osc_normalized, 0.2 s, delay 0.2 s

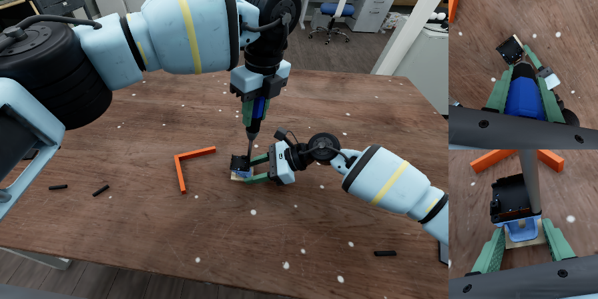R 560 -15 775, -1 82 -57, 100 2 0, 52. L 581 -7 960, 0 0 -100, 66 -75 0, 33. Base. Head 8 48. Camera 209 11 1255, 66 9 -74, 14 -99 0

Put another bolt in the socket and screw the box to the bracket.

[0.000, 0.000, 0.000, 0.000, 0.000, 0.000, 0.23, 0.002, 0.002, 0.076, 0.000, 0.000, 0.000, 1.00, 0.000, 0.000, 0.000, 0.000, 0.000]
